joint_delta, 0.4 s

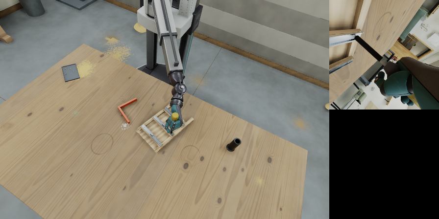R joints -42 73 198 -99 -22 9, 752 473 144, 95 -30 -12, 27 94 -20, 0, tips 36 64 103, 19 31 74, 6 29 74, -8 26 68, -20 27 68. Torso joints 660. Base. Camera 1121 610 943, -50 -21 -84, -49 87 7

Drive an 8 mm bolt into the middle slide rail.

R500501500508501494500t498502499i501499492m499500499r501501490l502500484 B500500500
